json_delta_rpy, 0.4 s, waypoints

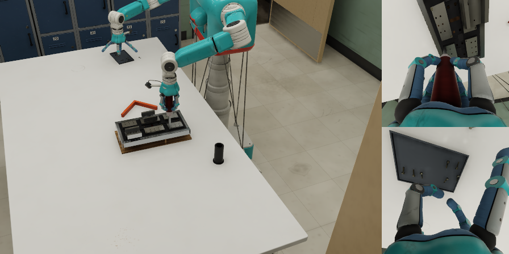R 526 -242 58, 1 0 -100, 27 96 0, 12, tips 0 -13 111, 96 0 109, 0 13 111, -96 0 108. L 418 539 182, 1 -1 -100, 50 -87 1, 26, tips 0 21 122, 20 0 122, 0 -19 122, -19 0 122. Base. Camera 754 2011 1233, -22 -76 -61, -96 28 1

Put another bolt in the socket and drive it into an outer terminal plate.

{"right": {"position": {"x": 0.0, "y": 0.1, "z": 0.0}, "thumb": {"thumb_x": 0.0, "thumb_y": -0.3, "thumb_z": -0.4}, "index": {"index_x": 0.3, "index_y": 0.0, "index_z": -0.3}, "middle": {"middle_x": 0.0, "middle_y": 0.2, "middle_z": -0.3}, "ring": {"ring_x": -0.1, "ring_y": 0.0, "ring_z": -0.1}}, "left": {"position": {"x": -1.0, "y": -1.3, "z": 25.4}, "rotation": {"roll": -0.1, "pitch": 0.2, "yaw": 0.0}, "grip": 0.09, "thumb": {"thumb_x": 2.0, "thumb_y": -29.1, "thumb_z": -19.1}, "index": {"index_x": -40.0, "index_y": 7.0, "index_z": -33.1}, "middle": {"middle_x": 10.0, "middle_y": 31.0, "middle_z": -20.9}, "ring": {"ring_x": 29.0, "ring_y": 9.0, "ring_z": -18.0}}, "base": {"forward": 0.2, "left": 0.0, "turn_left": 0.0}}
